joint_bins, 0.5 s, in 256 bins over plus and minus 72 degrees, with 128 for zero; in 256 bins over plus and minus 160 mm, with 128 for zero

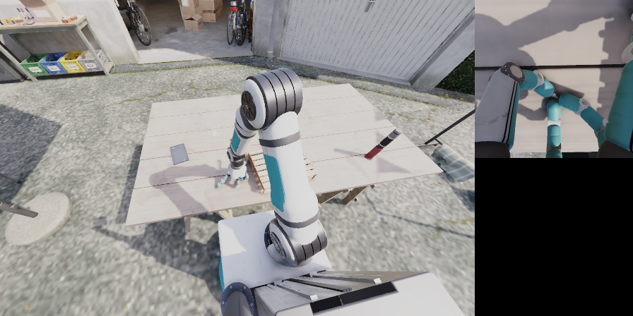R joints -15 32 129 1 18 160, 433 98 758, 0 0 -100, -83 -56 0, 13, tips 0 -14 132, 113 -37 129, 9 12 132, -9 12 132, -113 -36 129. Torso joints 637. Base. Head -11 55. Camera 12 174 1573, 57 -11 -82, -18 -98 0

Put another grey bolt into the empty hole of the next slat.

128 128 128 128 128 128 4 128 131 125 123 130 132 126 125 125 130 125 125 133 130 133 128 128 128 128 128 128
